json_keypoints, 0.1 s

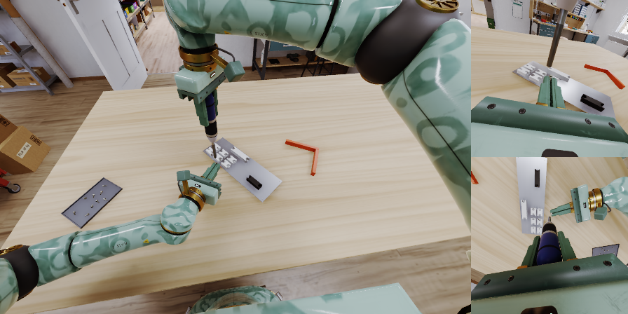R 524 15 261, 1 0 -100, -83 55 -1, 33. L 504 18 72, 86 -46 -19, -47 -88 1, 2. Base. Camera 179 -9 521, 62 -8 -78, -12 -99 0
{"right": {"points": [522.6, 15.5, 381.4, 546.2, 0.8, 261.7, 502.0, 30.0, 261.1]}, "left": {"points": [399.9, 73.6, 95.1, 498.4, 8.2, 71.9, 508.7, 27.4, 71.8]}, "base": [0.0, 0.0, 0.000]}

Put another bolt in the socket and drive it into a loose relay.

{"right": {"points": [521.5, 15.2, 379.8, 540.6, 2.9, 260.0, 504.8, 26.6, 259.6]}, "left": {"points": [399.8, 74.3, 95.2, 498.6, 9.5, 71.9, 508.3, 27.6, 71.8]}, "base": [0.0, 0.2, 0.000]}
